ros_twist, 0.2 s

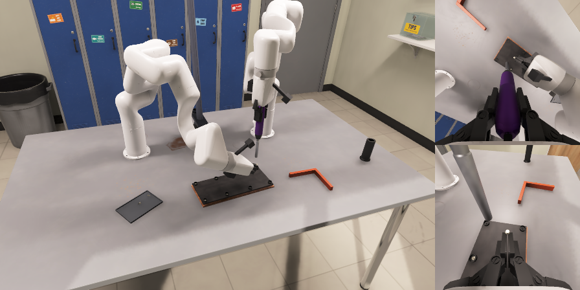R 444 89 96, -23 82 -52, 97 26 -1, 2. L 404 124 312, 1 0 -100, 64 -77 0, 30. Camera 1318 -363 816, -80 28 -54, 32 95 2

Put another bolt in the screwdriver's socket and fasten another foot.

right_twist: {linear: {x: -0.010, y: 0.064, z: 0.010}, angular: {x: 0.05, y: 0.00, z: 0.02}}
right_gripper: {position: 0.000}
left_twist: {linear: {x: 0.000, y: 0.000, z: 0.000}, angular: {x: 0.00, y: 0.00, z: 0.00}}
left_gripper: {position: 0.000}
